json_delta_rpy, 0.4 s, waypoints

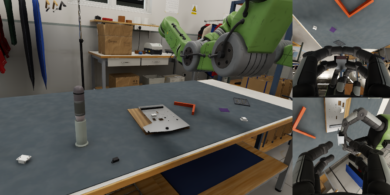R 606 -148 320, 30 61 -74, -1 77 63, 36, tips 18 -26 147, 18 26 146, -18 26 147, -18 -26 147. L 589 -114 273, 1 -71 -70, 100 2 0, 0, tips 18 8 130, 18 -4 130, -18 -16 130, -18 16 130. Base. Camera -126 598 404, 81 -50 -31, -51 -86 6

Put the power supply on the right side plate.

{"right": {"position": {"x": -9.1, "y": -33.7, "z": -16.9}, "rotation": {"roll": -7.0, "pitch": 4.0, "yaw": -0.8}, "thumb": {"thumb_x": 0.0, "thumb_y": -0.4, "thumb_z": -0.1}, "index": {"index_x": 0.0, "index_y": -0.2, "index_z": 0.0}, "middle": {"middle_x": 0.0, "middle_y": 0.1, "middle_z": -0.1}, "ring": {"ring_x": 0.0, "ring_y": 0.4, "ring_z": -0.1}}, "left": {"position": {"x": -5.4, "y": 8.9, "z": -10.7}, "rotation": {"roll": 3.8, "pitch": 10.0, "yaw": 12.4}, "thumb": {"thumb_x": 0.0, "thumb_y": -4.5, "thumb_z": -2.6}, "index": {"index_x": 0.0, "index_y": 7.8, "index_z": -4.8}, "middle": {"middle_x": 0.0, "middle_y": 7.1, "middle_z": -3.4}, "ring": {"ring_x": 0.0, "ring_y": -6.8, "ring_z": -3.5}}, "base": {"forward": 0.0, "left": -0.2, "turn_left": 0.0}}
